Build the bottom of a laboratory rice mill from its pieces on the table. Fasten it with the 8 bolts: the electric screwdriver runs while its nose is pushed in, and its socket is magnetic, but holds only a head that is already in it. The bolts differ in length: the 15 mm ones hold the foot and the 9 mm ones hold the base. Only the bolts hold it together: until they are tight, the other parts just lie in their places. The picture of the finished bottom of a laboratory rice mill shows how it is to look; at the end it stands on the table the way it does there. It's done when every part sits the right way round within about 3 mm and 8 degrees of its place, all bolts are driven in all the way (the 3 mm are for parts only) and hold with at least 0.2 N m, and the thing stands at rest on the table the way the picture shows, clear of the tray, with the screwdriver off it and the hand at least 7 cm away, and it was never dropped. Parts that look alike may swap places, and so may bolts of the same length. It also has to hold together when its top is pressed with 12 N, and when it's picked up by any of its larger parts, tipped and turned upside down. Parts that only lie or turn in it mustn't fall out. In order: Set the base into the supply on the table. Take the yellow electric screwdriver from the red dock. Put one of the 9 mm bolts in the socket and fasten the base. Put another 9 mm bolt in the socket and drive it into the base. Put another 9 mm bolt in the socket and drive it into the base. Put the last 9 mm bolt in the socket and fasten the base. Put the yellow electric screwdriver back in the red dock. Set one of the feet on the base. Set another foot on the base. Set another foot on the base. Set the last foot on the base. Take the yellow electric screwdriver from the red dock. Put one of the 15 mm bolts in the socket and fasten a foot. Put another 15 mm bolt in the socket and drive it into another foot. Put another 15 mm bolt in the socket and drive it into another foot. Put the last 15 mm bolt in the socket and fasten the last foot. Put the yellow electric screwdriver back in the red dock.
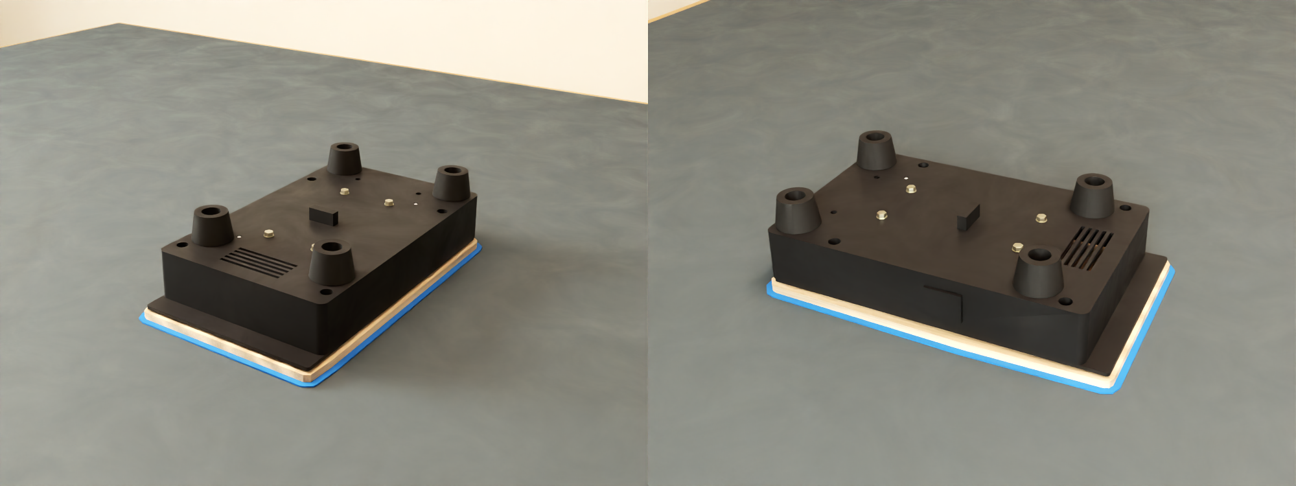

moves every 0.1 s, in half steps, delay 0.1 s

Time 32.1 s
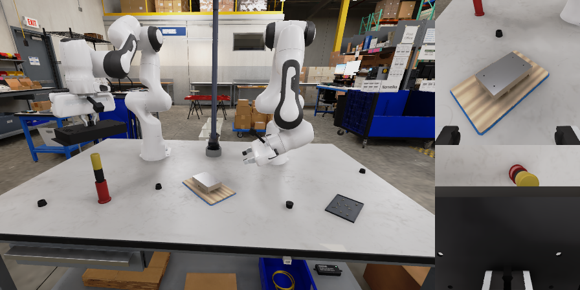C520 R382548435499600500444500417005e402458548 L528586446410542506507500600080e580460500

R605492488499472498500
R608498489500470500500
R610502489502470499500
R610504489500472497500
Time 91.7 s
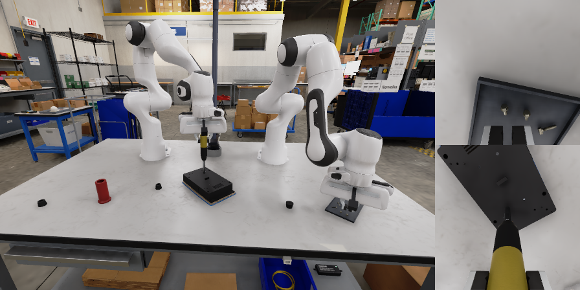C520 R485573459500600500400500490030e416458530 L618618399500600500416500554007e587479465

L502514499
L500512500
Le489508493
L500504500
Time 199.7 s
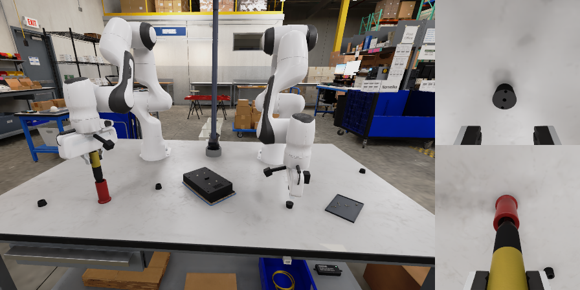C520 R385579422501600499459500409030e401459516 L570607411500600500525500597044e575467482

R500482500
R502470499
R502460499
R500448500
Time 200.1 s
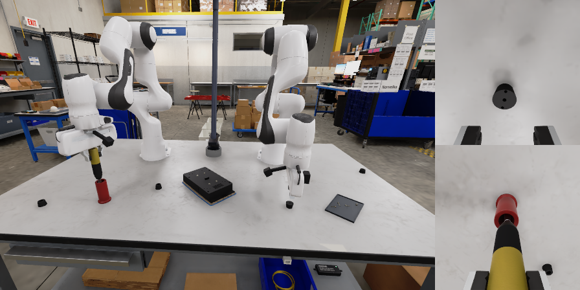C520 R385575422501600499459500409030e401459519 L570607411500600500525500597044e575467482

R500438500
R501434502
R501436502
R503442500
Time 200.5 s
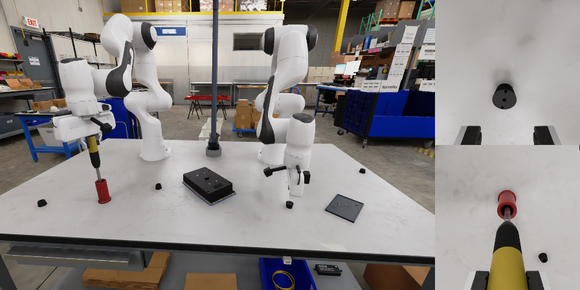C520 R386563422501600499459499409030e399457527 L570607411500600500525500597044e575467482

R503454500
R503470500
R500482500
R500492500
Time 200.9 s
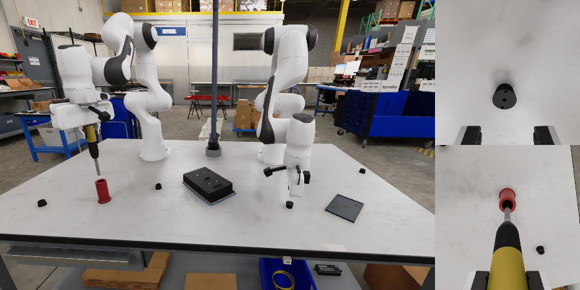C520 R386554422501600499459500409030e399457533 L570607411500600500525500597044e575467482

hold
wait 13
R500500500
R498506501
R497514500
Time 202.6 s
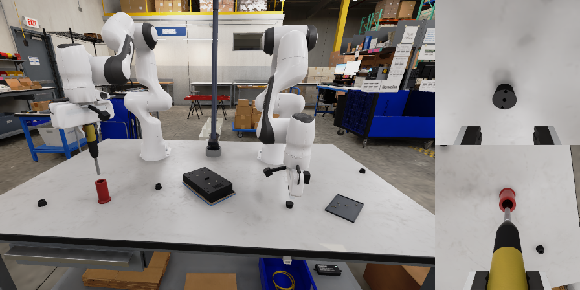C520 R386554422501600499459500409030e398457533 L570607411500600500525500597044e575467482

R498526501
R498540501
R498550501
R499556498
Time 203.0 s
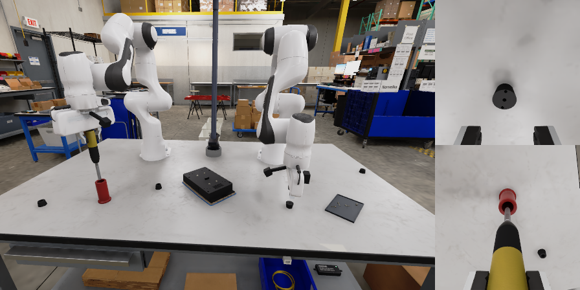C520 R386561422501600499459500409030e399457530 L570607411500600500525500597044e575467482

R499558498
R499556498
R500550500
R501542502
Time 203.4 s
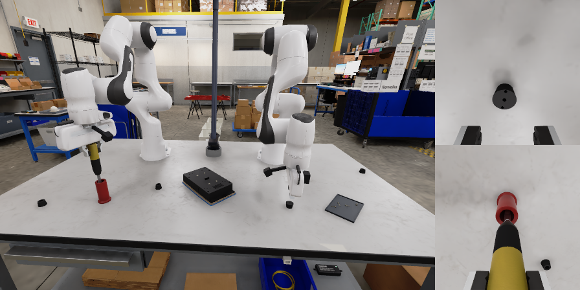C520 R385573422502600499459500409030e400458522 L570607411500600500525500597044e575467482

R501532502
R501522502
R500516500
R500512500
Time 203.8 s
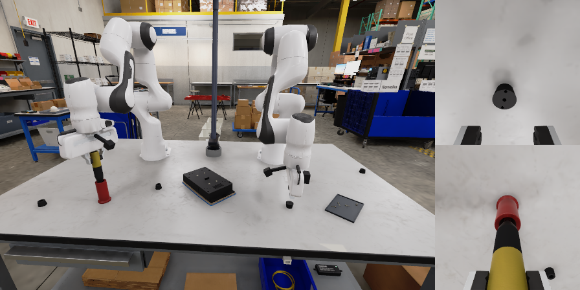C520 R386580422501600499459500409030e401459517 L570607411500600500525500597044e575467482

R500508500
R500506500
hold
hold
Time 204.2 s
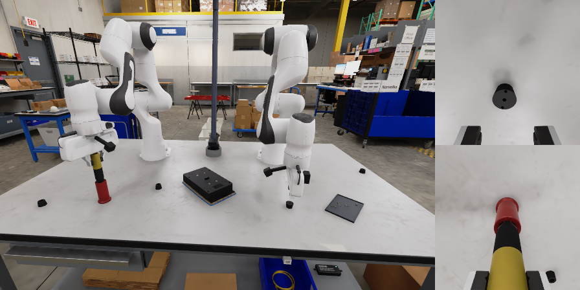C520 R386581422502600499459500409030e401459515 L570607411500600500525500597044e575467482

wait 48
R498502501501500502518
hold
hold
hold
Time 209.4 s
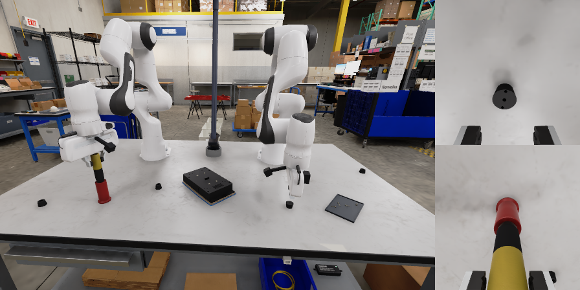C520 R386582422502600499459500409043e402459515 L570607411500600500525500597044e575467482

R500496500 L500502500
R500490500 L500506500
R498478501 L502514499
R500460500 L500522497
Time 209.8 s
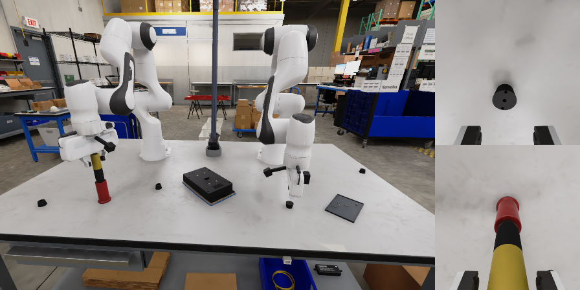C520 R386581422501600499459500409048e401459515 L570608411500600500525500597044e575468481

R500444497 L500530497
R500436497 L499536496
R500442500 L499538498
R501456502 L499532498
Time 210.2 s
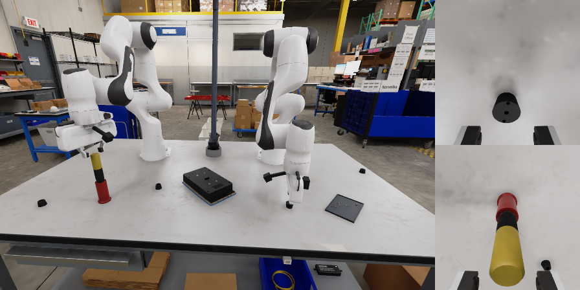C520 R386571422501600499459500409048e400458523 L570614410500600500525500597044e573471476

R501474502 L499524498
L499516498
L498510501
R502500499
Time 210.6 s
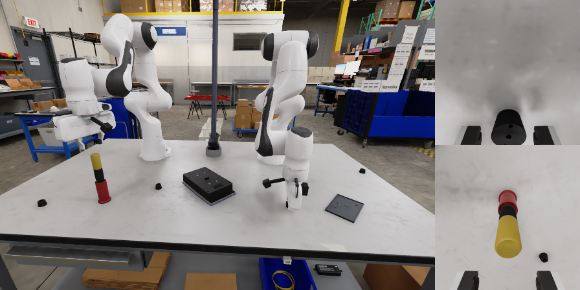C520 R386564422501600499459500409048e399457527 L570619410500600500525500597044e572475471

L500500500
hold
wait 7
L500500500500500500460
L500500500500500500460
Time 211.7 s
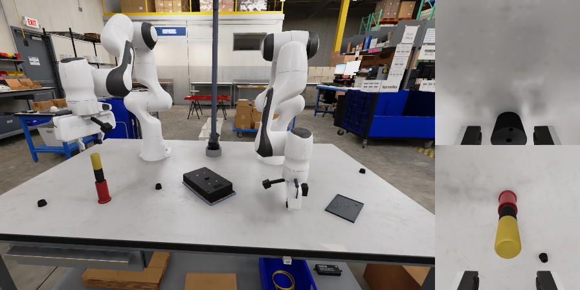C520 R386564422501600499459500409048e399457527 L570620410500600500525500597044e572475471

L500500500500500500460
hold
hold
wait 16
R506494501499504496500 L500496500
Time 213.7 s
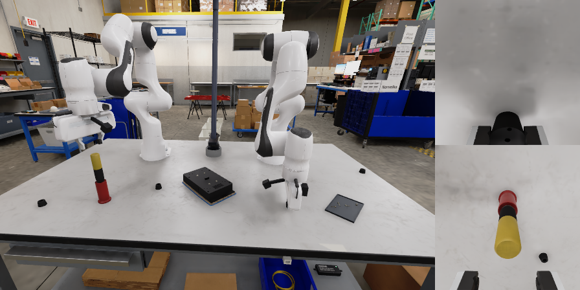C520 R386564422501600499459500409048e399457527 L570620410500600500525500597027e572475471

R513486503500508490500 L500488500
R528476505500514482500 L496472501499500506500
R545470507501520473500 L490456503500498513500
R565464506502528465500 L481434505502498522500
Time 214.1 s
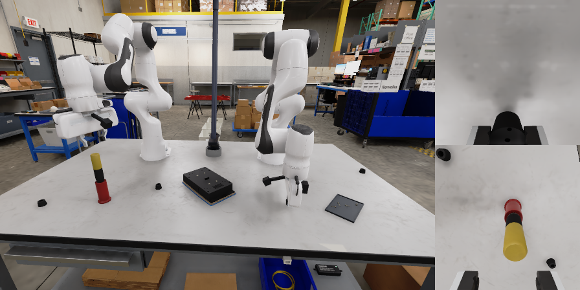C520 R390561423511599499453504412048e399457529 L569616410497600500525501597027e573473473

R582462508505532456503 L470418507503498529500
R598464505509534451500 L454410510504496536500
R605470504512536449500 L442410512506496542500
R609476509515534446496 L431410511507496543500
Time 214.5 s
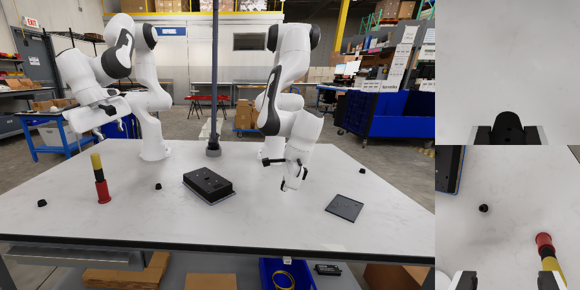C520 R408553424540591497437525426051e398457534 L561599412476597501522504598027e580465486

R607478513518532446495 L425412510507496546500
R605482511521530447500 L419416512507496546500
R604484507524530444500 L416422512507496546500
R606486506526526444500 L412426513507496546500
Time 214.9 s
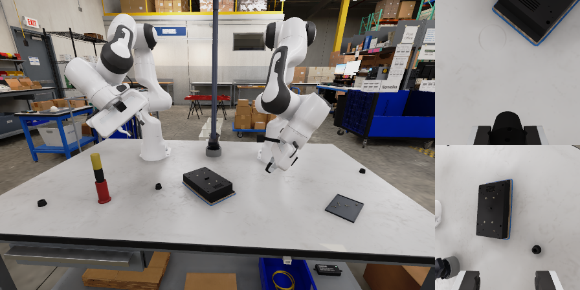C520 R430549426570571495438558447046e397457535 L546581415447585503517506598027e580460499

R608482501528524446500 L413428515507498546500
R608482501531520446500 L415428516507498546500
R602484501532516445503 L416430518508498548500
R598490499533512446500 L416432518508498548500
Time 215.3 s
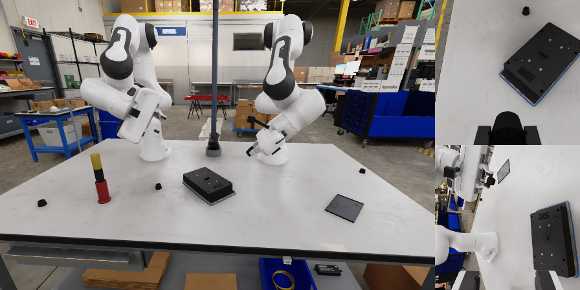C520 R453546426591540493460587472046e399457530 L527566418423564506512506599027e580459505

R592492499532510450500 L413434518508498548500
R580494499527508457495 L410438517507498546500
R562494500522504464500 L409444519507498546500
R544496500515502474500 L406448518509498545500
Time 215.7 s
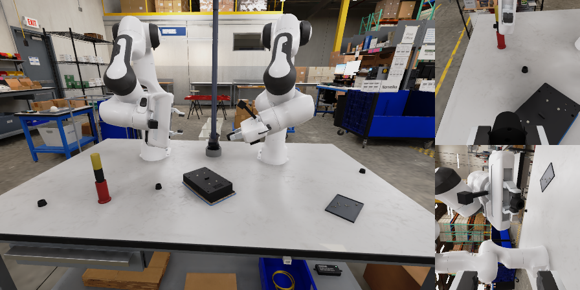C520 R471544426599510492490599494049e405458519 L509553422407536507509504599027e579458507

R527496498508502485500 L408454517509500542500
R513498500505500493500 L419462515508500538500
L433472514506500532500
L454482510504498523500
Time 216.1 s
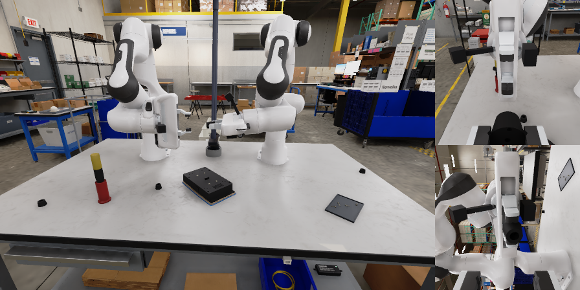C520 R476543426600501493499600500044e408459515 L491544425401508508508501600027e577459504

R500500500 L471490503503500513500
L487496500502500506500
hold
hold
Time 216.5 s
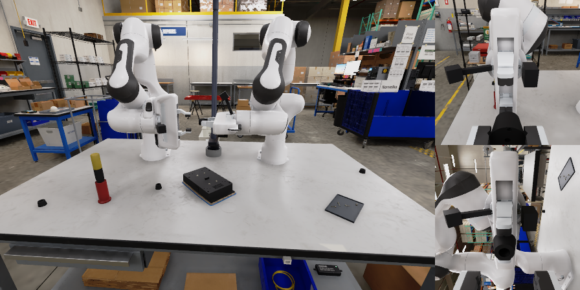C520 R476543426600500493500600500044e409459515 L486542426400500508508500600027e575460501

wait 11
R506500501
R514498501
R523498502
R528498500
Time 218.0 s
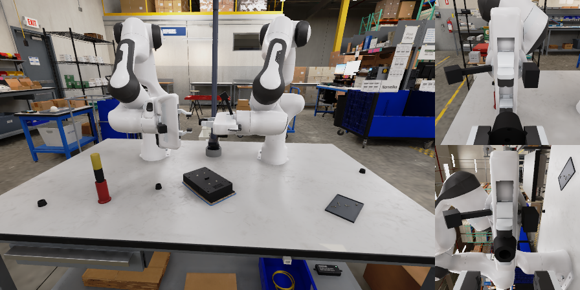C520 R477543426600500493499600500044e409459515 L486542426400500508508500600027e575460501

R531496500
R531494500
R527494498
R522500498
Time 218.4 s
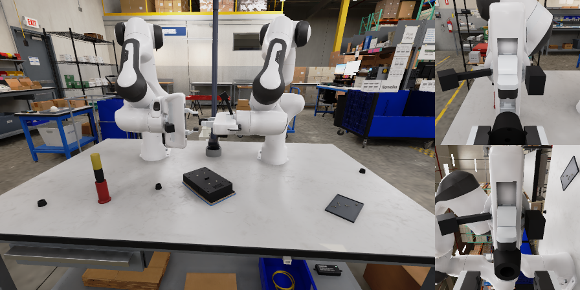C520 R484542426600500493500600500044e410460515 L486542426400500508508500600027e575460501

R514502498
R510502500
hold
hold
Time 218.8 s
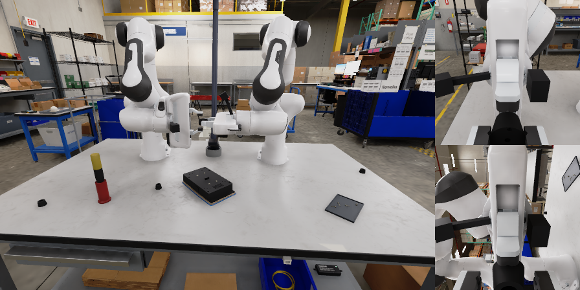C520 R487542426600500493500600500044e412460514 L486542426400500508508500600027e575460501

R498500501500500500460
R500500500500500500460
R500500500500500500460
R500500500500500500469
